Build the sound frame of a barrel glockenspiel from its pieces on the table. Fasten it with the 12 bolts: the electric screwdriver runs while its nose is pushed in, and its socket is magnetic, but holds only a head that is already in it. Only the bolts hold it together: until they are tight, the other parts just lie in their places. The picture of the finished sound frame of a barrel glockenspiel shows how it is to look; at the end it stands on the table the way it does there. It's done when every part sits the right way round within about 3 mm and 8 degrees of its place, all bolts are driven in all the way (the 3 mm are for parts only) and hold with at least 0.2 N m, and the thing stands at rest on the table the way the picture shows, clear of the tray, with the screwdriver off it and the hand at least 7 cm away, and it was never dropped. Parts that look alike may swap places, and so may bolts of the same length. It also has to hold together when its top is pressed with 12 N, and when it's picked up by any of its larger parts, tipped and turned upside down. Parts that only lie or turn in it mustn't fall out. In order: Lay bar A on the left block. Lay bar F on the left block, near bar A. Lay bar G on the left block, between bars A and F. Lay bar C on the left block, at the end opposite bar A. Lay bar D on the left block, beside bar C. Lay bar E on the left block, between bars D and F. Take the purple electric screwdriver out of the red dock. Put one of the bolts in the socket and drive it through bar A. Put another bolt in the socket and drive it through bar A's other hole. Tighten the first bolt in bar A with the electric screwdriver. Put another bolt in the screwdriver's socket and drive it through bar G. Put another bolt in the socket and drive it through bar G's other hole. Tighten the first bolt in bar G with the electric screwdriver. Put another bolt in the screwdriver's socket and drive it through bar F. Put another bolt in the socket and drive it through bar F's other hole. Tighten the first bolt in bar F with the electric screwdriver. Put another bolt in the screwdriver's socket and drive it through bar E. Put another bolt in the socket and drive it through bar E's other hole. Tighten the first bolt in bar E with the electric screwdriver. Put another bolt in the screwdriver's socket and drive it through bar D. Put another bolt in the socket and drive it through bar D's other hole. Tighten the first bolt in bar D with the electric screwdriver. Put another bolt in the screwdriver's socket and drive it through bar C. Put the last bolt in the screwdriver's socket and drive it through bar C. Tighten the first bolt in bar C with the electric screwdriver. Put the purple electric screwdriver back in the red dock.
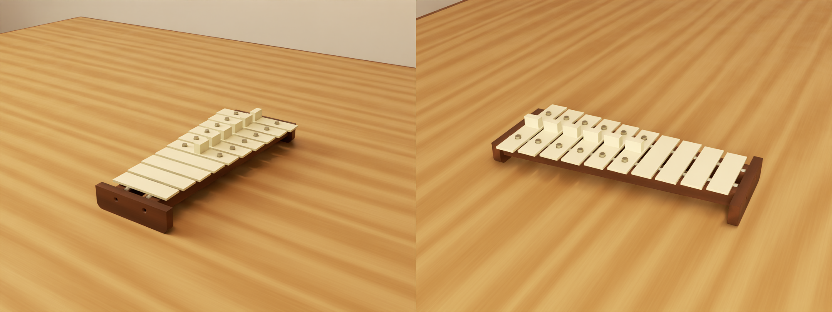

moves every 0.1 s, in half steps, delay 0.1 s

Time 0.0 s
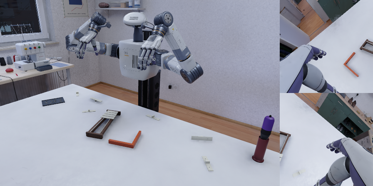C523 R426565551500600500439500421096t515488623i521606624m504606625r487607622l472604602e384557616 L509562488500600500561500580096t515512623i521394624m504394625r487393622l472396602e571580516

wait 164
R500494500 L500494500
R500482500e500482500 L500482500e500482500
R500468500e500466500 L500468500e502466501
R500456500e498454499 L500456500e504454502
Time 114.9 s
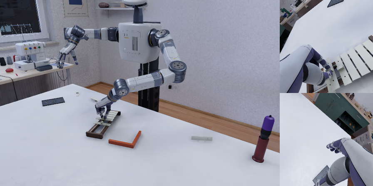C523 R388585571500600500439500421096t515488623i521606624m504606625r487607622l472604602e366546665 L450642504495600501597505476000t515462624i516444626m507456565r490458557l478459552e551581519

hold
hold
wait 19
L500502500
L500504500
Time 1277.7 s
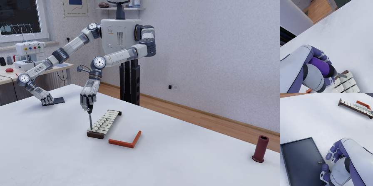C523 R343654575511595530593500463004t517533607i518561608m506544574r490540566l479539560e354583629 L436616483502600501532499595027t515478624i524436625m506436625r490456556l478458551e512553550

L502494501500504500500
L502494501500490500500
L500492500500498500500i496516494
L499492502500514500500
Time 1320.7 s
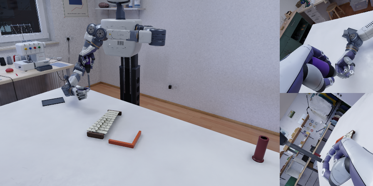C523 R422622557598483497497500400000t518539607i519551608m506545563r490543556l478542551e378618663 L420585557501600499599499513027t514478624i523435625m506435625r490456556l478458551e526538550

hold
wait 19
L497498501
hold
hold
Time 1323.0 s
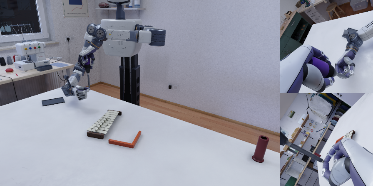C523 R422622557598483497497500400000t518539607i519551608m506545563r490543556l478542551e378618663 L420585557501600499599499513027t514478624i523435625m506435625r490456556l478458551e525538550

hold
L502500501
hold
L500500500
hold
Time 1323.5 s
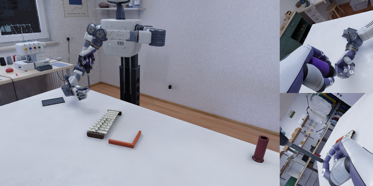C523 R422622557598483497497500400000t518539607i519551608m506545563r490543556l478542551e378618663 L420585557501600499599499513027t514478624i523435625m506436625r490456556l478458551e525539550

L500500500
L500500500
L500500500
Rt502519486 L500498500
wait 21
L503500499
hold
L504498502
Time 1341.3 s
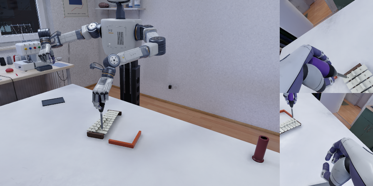C523 R361585575531595499496500400000t517537606i519558608m506544574r490540566l478539559e330563678 L452612478500600500537500593027t515477624i524435625m506436625r490456556l478458551e527551550

L501508503
L502508501e498498499
L502506501
L499504502
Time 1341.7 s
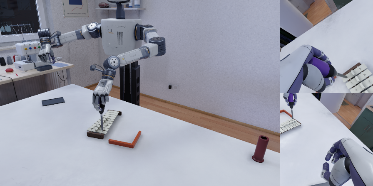C523 R361585575531595499496500400000t517537606i519558608m506544574r490540566l478539559e330563678 L452614478500600499537500593027t515477624i524435625m506436625r490456556l478458551e526551550

Li497516495
L500502500
hold
hold
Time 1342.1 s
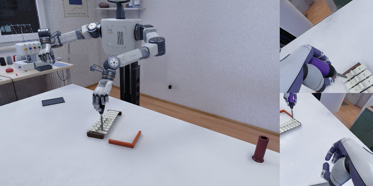C523 R361585575531595499496500400000t517537606i519558608m506544574r490540566l478539559e330563678 L452614478500600499537500593027t515477624i523435625m506436625r490456556l478458551e526551550

hold
hold
Lt503465486
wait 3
Lt502465486
Lm500513495
hold
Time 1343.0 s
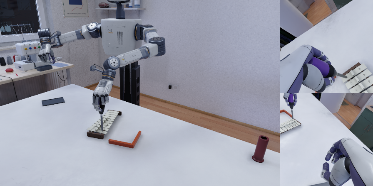C523 R361585575531595499496500400000t517537606i519558608m506544574r490540566l478539559e330563678 L452614478500600499537500593027t515477624i523435625m506436625r490456556l478458551e526551550

hold
L498500499
L496500500
L493500501
L493500501
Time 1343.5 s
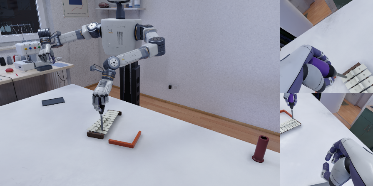C523 R361585575531595499496500400000t517537606i519558608m506544574r490540566l478539559e330563678 L451614478500600500537500593027t514477624i523435625m506435625r490456556l478458551e526551550

L496500500
hold
L502494501
L506494501
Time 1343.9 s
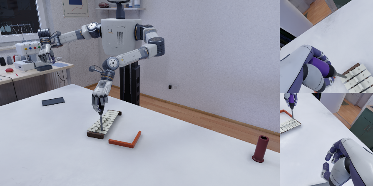C523 R361585575531595499496500400000t517537606i519558608m506544574r490540566l478539559e330563678 L451615478501600500537500593027t514477624i523435625m506435626r490456556l478458551e525552550

hold
hold
hold
hold
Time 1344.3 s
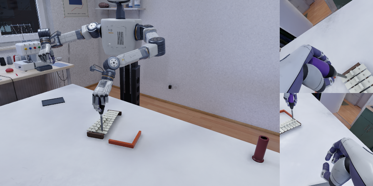C523 R361585575531595499496500400000t517537606i519558608m506544574r490540566l478539559e330563678 L452615478500600500537500593027t514477624i523435625m506435626r490456556l478458551e526552550

hold
hold
hold
hold
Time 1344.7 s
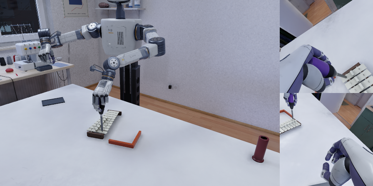C523 R361585575531595499496500400000t517537606i519558608m506544574r490540566l478539559e330563678 L452615478500600500537500593027t514477624i523435625m506435626r490456556l478458551e526552550

hold
hold
hold
hold
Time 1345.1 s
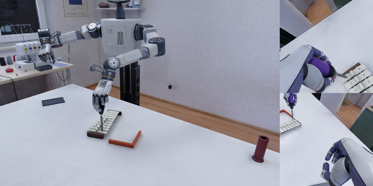C523 R361585575531595499496500400000t517537606i519558608m506544574r490540566l478539559e330563678 L452615478500600500537500593027t514477624i523435625m506435626r490456556l478458551e526552550

L501500503
hold
L501500503
L501500503
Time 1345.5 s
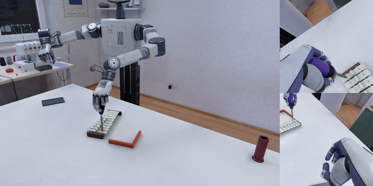C523 R361585575531595499496500400000t517537606i519558608m506544574r490540566l478539559e330563678 L452615478500600500537500593027t514477624i523435625m506435626r490456556l478458551e526552550

hold
L500500500
L500500500
hold
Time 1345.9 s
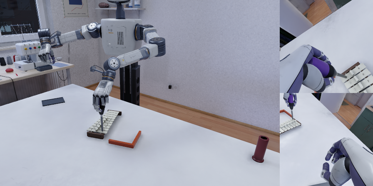C523 R361585575531595499496500400000t517537606i519558608m506544574r490540566l478539559e330563678 L452616478500600500537500593027t514477624i523435625m506435626r490456556l478458551e526552550

hold
hold
L500500500
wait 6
Lm500514494
hold
L500500496
L499500493
L499500493t503465487i499515495
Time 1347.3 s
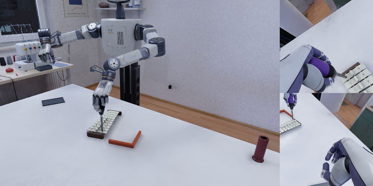C523 R361585575531595499496500400000t517537606i519558608m506544574r490540566l478539559e330563678 L452616478500600500537500593027t514478624i523435625m506436625r490456556l478458551e526552550

L499500493m500513495
L498500495
L498500499498500499500
L498500504
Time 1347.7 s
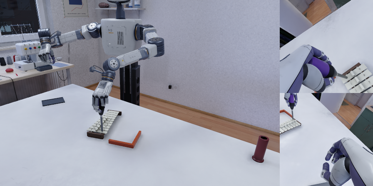C523 R361585575531595499496500400000t517537606i519558608m506544574r490540566l478539559e330563678 L452616477501600500537499593027t514478624i524436625m507436626r490456556l478458551e525552550

L499500506
L502500505
Lm499513494
hold
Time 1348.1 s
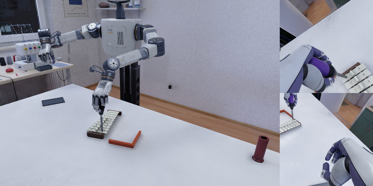C523 R361585575531595499496500400000t517537606i519558608m506544574r490540566l478539559e330563678 L452616478501600499537500593027t514478624i524436625m507435626r490456556l478458551e526552550

Lt504464486
hold
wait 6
L501500503
L502502505
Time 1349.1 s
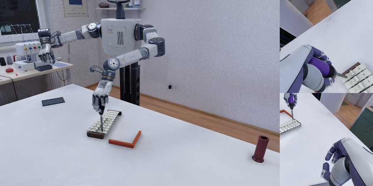C523 R361585575531595499496500400000t517537606i519558608m506544574r490540566l478539559e330563678 L452616478501600499537500593027t514478624i524436625m506435625r490456556l478458551e526552550

L503502508
L503502508i497515494
Li497516494
Lt505465487m499514494
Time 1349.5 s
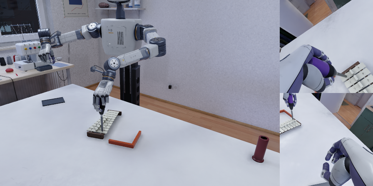C523 R361585575531595499496500400000t517537606i519558608m506544574r490540566l478539559e330563678 L452616479500600499537501593027t514477624i524435625m506435625r490456556l478458551e527552551

L500500500
L498500495
hold
L499500497
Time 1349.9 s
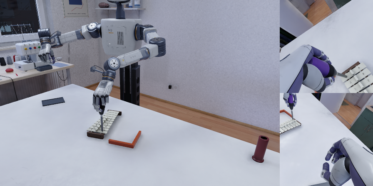C523 R361585575531595499496500400000t517537606i519558608m506544574r490540566l478539559e330563678 L452616479501600499537500593027t515477624i524435625m506435625r490456556l478458551e527552551

hold
hold
hold
Lt503465487
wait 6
L501500503
L501500507
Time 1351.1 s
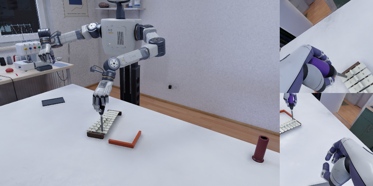C523 R361585575531595499496500400000t517537606i519558608m506544574r490540566l478539559e330563678 L452616479501600499537500593027t515477624i524435625m506435625r490456556l478458551e527552551

L501500507
L501500507
hold
L500500500
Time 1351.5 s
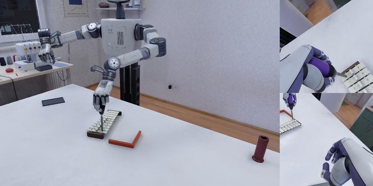C523 R361585575531595499496500400000t517537606i519558608m506544574r490540566l478539559e330563678 L452616480500600499537501593027t515477624i524435625m506435625r490456556l478458551e528552551

L498500495
L498500495
L500500496
hold
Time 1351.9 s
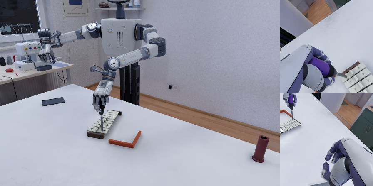C523 R361585575531595499496500400000t517537606i519558608m506544574r490540566l478539559e330563678 L452616479501600499537500593027t515477624i524435625m506435625r490456556l478458551e527552551

hold
hold
hold
hold
